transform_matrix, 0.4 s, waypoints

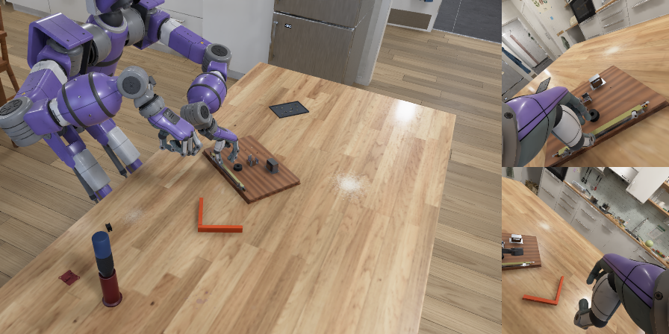R 536 -298 1031, 1 0 -100, 98 18 1, 19, tips 17 23 106, 17 71 108, 6 43 74, -10 40 66. L 530 -10 824, 5 -3 -100, -50 -87 0, 24, tips 15 -27 124, 24 -67 126, 6 -66 125, -10 -40 66. Base. Camera 1045 -1067 1717, -29 73 -62, 90 42 8
right matrix: -0.180 0.984 0.008 0.536 0.984 0.180 -0.001 -0.298 -0.002 0.007 -1.000 1.031; gripper: 0.019; thumb: 0.017 0.023 0.106; index: 0.017 0.071 0.108; middle: 0.006 0.043 0.074; ring: -0.010 0.040 0.066
left matrix: 0.865 -0.500 0.049 0.530 -0.499 -0.866 -0.031 -0.010 0.058 0.003 -0.998 0.824; gripper: 0.024; thumb: 0.015 -0.027 0.124; index: 0.024 -0.067 0.126; middle: 0.006 -0.066 0.125; ring: -0.010 -0.040 0.066
base: 0.000 0.000 0.000

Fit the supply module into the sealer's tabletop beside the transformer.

right matrix: -0.177 0.984 0.004 0.537 0.984 0.177 0.004 -0.297 0.003 0.005 -1.000 1.031
left matrix: 0.861 -0.507 0.046 0.530 -0.506 -0.862 -0.031 -0.010 0.056 0.003 -0.998 0.842; gripper: 0.025; thumb: 0.015 -0.028 0.124; index: 0.024 -0.066 0.126; middle: 0.006 -0.067 0.125; ring: -0.010 -0.041 0.065
base: 0.000 0.001 0.000
